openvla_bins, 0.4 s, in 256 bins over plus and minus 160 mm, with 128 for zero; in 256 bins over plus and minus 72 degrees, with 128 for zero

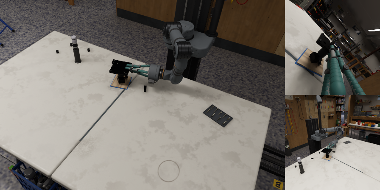R -90 -169 1543, -97 -20 13, 5 -70 -71, 16. Base. Camera 1098, 4 -71 -71

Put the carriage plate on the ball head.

128 127 127 128 128 128 70 128 128 128
